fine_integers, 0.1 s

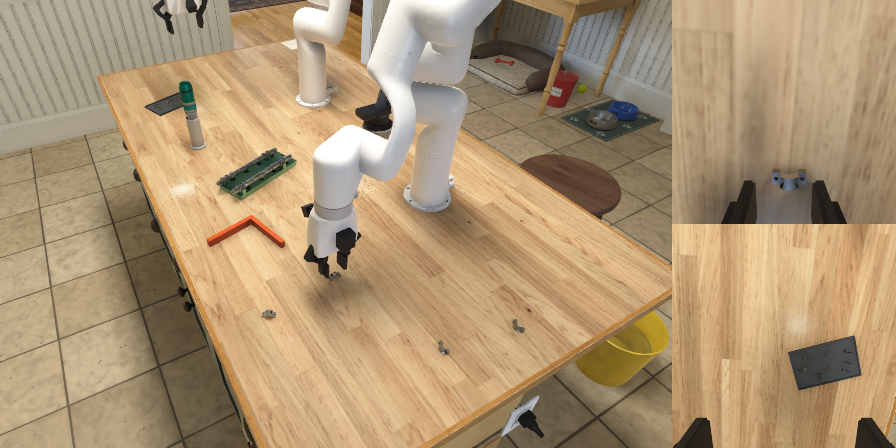R 422 -499 270, -1 0 -100, 100 9 -1, 89. L 423 460 51, 0 0 -100, -100 -7 0, 38. Camera 769 1074 771, -38 -65 -66, -87 50 0
42215,-49941,27028,-21180,-23139,44,8900,42326,46001,5070,-23013,21363,-75,3824

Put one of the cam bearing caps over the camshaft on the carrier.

42204,-49950,27032,-21181,-23137,47,8900,41978,45998,3667,-23000,21366,-80,3823
